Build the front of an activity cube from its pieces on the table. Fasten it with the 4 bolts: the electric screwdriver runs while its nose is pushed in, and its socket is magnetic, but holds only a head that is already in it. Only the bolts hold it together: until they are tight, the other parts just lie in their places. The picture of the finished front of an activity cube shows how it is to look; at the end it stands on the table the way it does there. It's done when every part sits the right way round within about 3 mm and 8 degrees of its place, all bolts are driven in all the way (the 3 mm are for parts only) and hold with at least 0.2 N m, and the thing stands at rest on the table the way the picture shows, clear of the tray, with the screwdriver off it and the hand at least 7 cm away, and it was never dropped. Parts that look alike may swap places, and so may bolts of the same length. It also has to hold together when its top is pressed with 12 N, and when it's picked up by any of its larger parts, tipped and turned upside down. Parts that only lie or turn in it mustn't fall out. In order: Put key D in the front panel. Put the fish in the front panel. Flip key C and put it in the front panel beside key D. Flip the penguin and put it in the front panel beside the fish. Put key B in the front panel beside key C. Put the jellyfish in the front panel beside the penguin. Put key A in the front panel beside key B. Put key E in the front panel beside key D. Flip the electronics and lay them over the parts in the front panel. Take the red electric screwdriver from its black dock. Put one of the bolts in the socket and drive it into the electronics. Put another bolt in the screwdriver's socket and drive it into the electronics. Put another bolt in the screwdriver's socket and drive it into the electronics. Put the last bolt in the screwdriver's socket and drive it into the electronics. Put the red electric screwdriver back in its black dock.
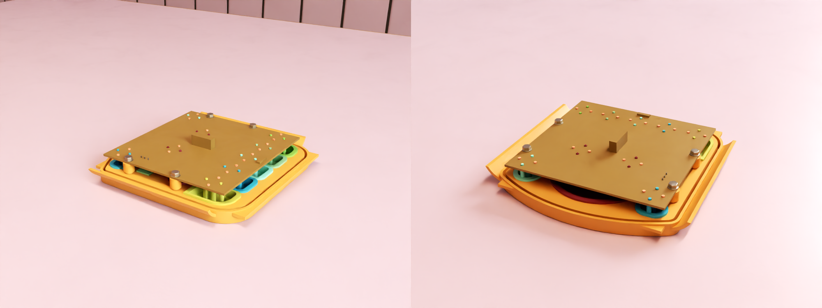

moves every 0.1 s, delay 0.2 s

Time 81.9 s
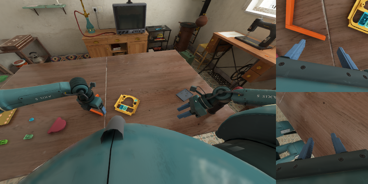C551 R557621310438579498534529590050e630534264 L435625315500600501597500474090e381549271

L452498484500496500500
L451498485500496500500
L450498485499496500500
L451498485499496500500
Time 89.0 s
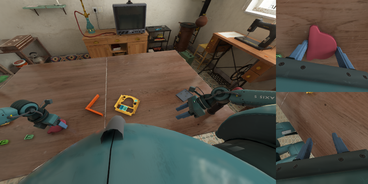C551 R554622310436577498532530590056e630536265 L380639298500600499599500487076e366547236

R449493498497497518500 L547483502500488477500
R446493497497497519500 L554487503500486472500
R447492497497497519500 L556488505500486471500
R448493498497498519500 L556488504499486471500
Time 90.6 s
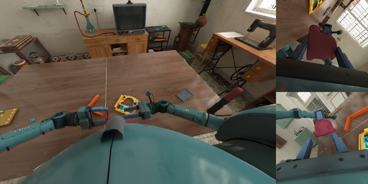C551 R480613306402500480483550585056e596594279 L462613303598511519501411546076e373568240

L504499500
L501499500500500500500
L500500500
hold
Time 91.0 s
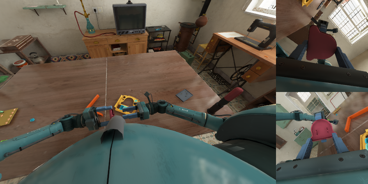C551 R479613305402500480483550585056e595594279 L467612304598500521490414549076e375573241

hold
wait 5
R496500499
R490501498e495501507
R485501497499499499500
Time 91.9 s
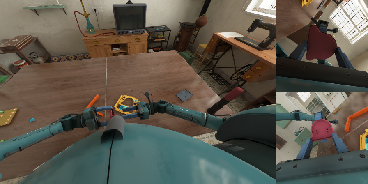C551 R479613305402500480483550585056e595594279 L467612304598500521490413549076e375572241

R483501497
R484501497
R486501496500499500500
R490500497
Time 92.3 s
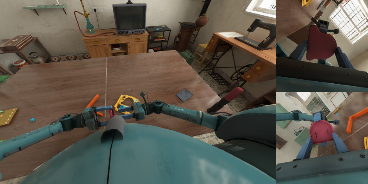C551 R472613304402501479483550585056e592595282 L467611304598500521490413549076e375572241

R492499499
R494500499
R495501499
hold
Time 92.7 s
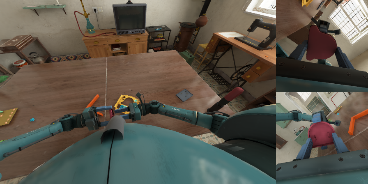C551 R468613303402501479482550584056e588596284 L467611304598500521490413549076e375572241

hold
R500500500500500500492
hold
R500500500500500500492
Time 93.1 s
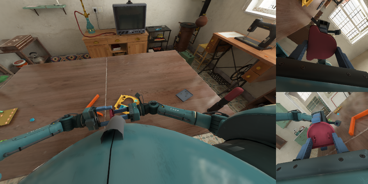C551 R467613303402501479482550584054e587597284 L467611304598500521490413549076e375572241

hold
R500500500500500500492
hold
hold
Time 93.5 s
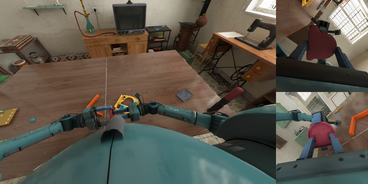C551 R467613303402501478482550584043e587597284 L467611304598500521490413549076e375572241

hold
R500500500500501500492
hold
hold
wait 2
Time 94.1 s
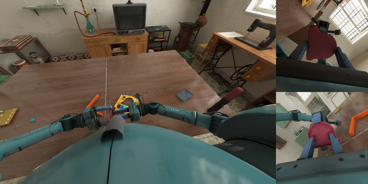C551 R467613303402500479482550584042e587597284 L467611304598500521490413549076e375572241

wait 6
L500500500500500500514
hold
hold
hold
hold
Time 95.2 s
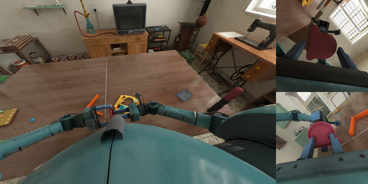C551 R467613303402501479482550585042e587597284 L467611304598500521490413549090e375572241

hold
L499500500
L493500498
L486500497e495492496
L478500495
R500500500499499499500 L470500494499499501494
R498502498496497497500 L465502493496498505500
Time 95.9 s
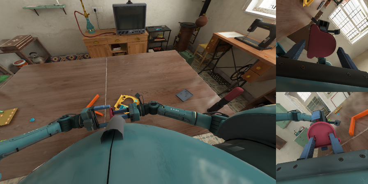C551 R467613303402501479482550585042e587597284 L464611303598500521490413549090e374571240

R496504495492494493500 L462504493492498509494
R493506491487490488500 L457505493488497514500
R492509490483488482500 L453506493485496517494
R493510491482488477500 L450506492484495519500
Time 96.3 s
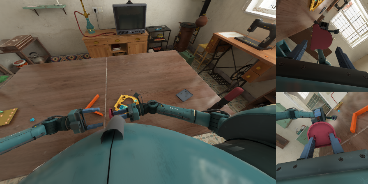C551 R466614302403504474481557580042e587595287 L449612300597509523495416554079e369562233

R496510493482489473500 L448506492483495519494
R499508497483493469500 L448507492483495519500
R503506503486497467500 L448507492484495519494
R505505508489501466500 L447507492485494519500
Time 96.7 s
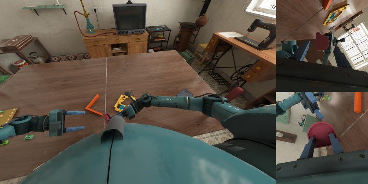C551 R463618298415524454491581559042e580584303 L427615296588541524512433573067e365548224

R507506513491505465500 L447506492485492519494
R509507517494509466500 L447506491486491519500
R510507521496512467500 L446505491488491519494
R511507525499515468500 L446504492489489520500
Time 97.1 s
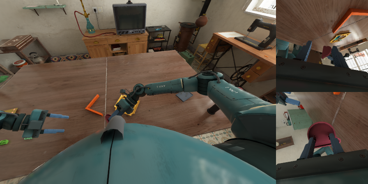C551 R465621301434554448535583543042e571565318 L404617293570569518520457588055e365542218

R512507528501517469500 L447503493490488520494
R513507531503520471500 L446504491490488521500
R513507534506522472500 L446504491490488521494
R514507536508524475500 L447504491491489520500
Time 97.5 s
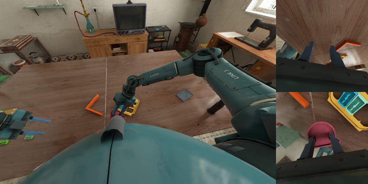C551 R470624311457580458577557528042e560546324 L380619289544589514514478596043e365538214

R514506537510525477500 L450504491492490519494
R514506537512526479500e475481496 L458505491493491516500
R514506537513526482500e482495497 L467506493494493513494
R511510530511522486500e489507499 L482509497496496508500e499502507
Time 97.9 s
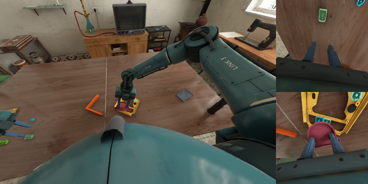C551 R476627327480596479598521500042e547531325 L357620285513599506501494600031e365538214

R509512523509517490500e492514500 L493511499498498503494
R504515512505509495500e496518500 L498509499e500500504
R501514503502503498500 L500504499500500500495
R501508500
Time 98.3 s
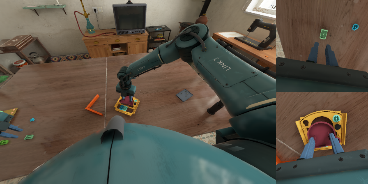C551 R481631341498600499595501469042e541532324 L348624283500600500494500600019e365540216

hold
hold
hold
hold
